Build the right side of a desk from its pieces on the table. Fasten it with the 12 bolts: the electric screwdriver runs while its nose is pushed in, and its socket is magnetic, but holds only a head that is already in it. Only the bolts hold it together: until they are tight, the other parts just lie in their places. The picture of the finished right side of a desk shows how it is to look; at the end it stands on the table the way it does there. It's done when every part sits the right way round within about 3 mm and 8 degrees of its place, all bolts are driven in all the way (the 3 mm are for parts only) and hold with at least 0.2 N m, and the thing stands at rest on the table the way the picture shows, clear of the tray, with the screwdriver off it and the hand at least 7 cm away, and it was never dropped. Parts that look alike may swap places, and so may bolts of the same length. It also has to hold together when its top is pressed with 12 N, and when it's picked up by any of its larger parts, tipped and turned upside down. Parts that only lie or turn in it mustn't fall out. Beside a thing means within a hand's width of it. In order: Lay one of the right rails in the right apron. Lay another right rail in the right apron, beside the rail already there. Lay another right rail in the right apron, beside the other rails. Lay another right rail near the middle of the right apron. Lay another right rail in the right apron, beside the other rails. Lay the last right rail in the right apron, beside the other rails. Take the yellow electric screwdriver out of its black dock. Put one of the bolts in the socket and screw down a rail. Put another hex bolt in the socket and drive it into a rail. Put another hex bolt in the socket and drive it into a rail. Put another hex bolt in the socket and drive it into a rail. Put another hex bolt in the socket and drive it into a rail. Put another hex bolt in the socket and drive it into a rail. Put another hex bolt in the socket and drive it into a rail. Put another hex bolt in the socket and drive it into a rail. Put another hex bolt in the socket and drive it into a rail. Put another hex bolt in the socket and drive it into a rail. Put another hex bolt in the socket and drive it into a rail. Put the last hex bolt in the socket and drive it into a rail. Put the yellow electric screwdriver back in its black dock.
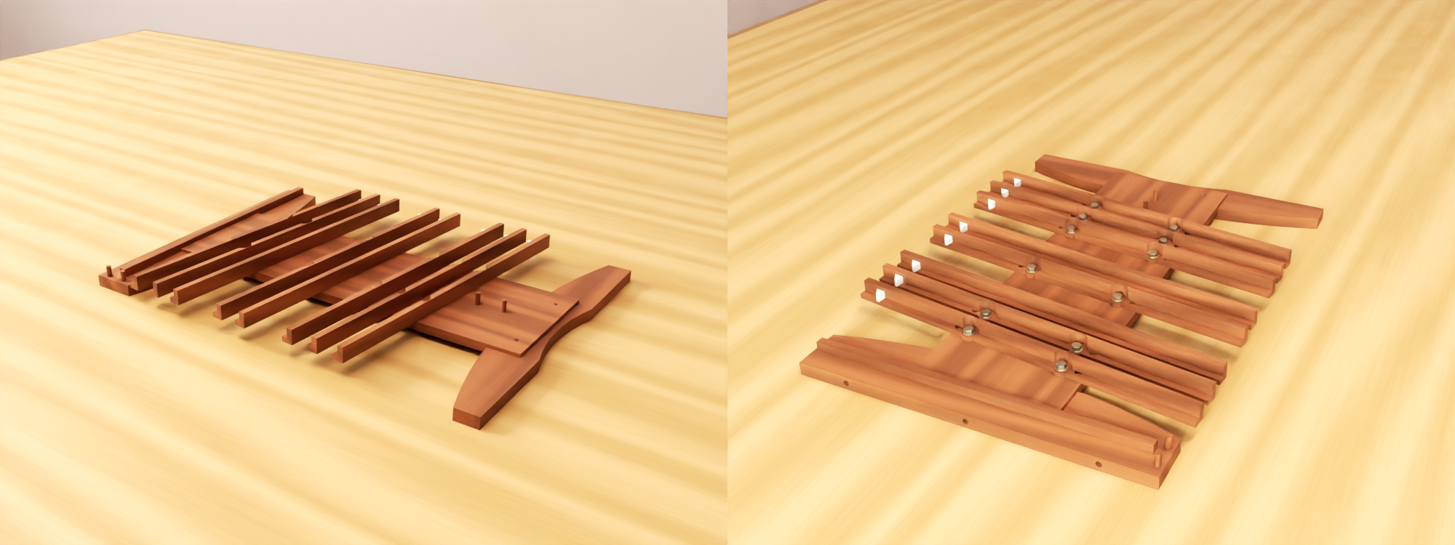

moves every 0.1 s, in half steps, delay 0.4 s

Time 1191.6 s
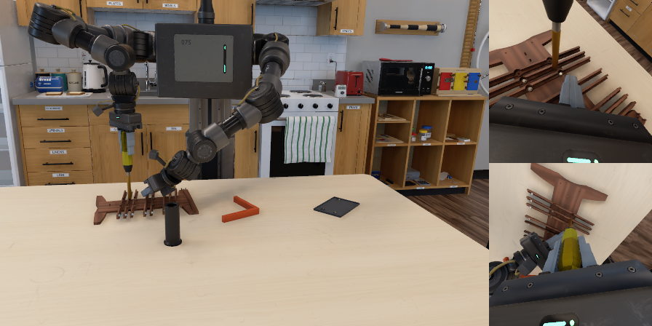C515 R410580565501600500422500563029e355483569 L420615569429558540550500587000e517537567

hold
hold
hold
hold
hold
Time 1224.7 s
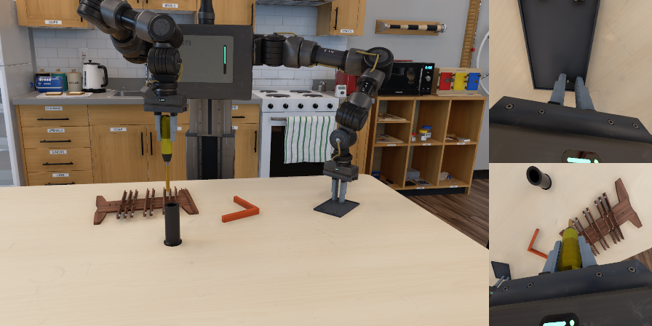C515 R448562535500600500401500517029e397471562 L584621584500600500430500571015e615509617

L496490501500438500500
L499496502500434500500
L499498502500432500500
L497500505500432500500
L497500503500432500500
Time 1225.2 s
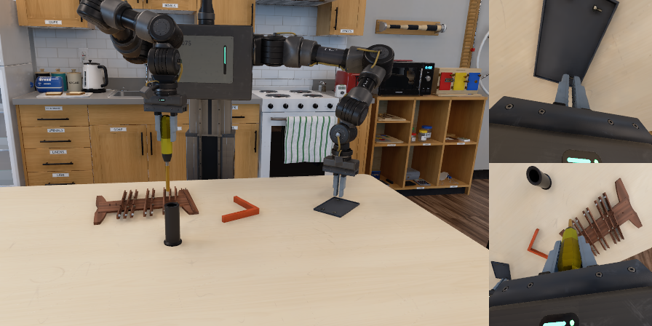C515 R448562535500600500401500517029e397471562 L584617584500600500409500541008e616507619

L497500503502430499500
L496498501500430500500
L497500503500432500500e499498496
L497500505500438500500
L497498503500444500500
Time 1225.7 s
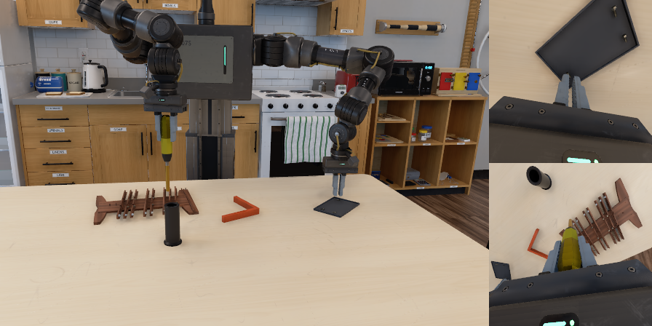C515 R448562535500600500401500517029e397471562 L583617585500600500402500481008e616509620

L499498502500460500500
L500500500500472500500
L500500500500486500500
hold
hold
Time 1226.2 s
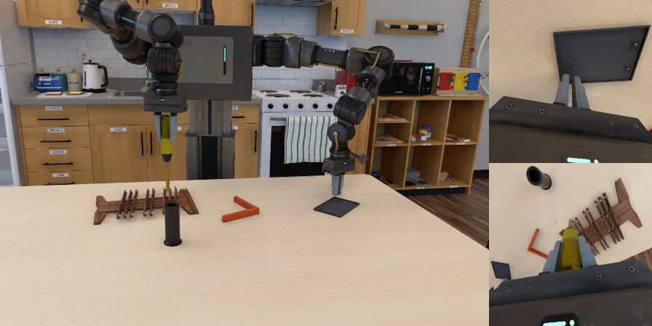C515 R448562535500600500401500517029e397471562 L582617586500600500424500435008e616509620

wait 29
L501500502
L501504502500498500500
L501508504
L501514504500496500500
L501516504
L499514502500498500500
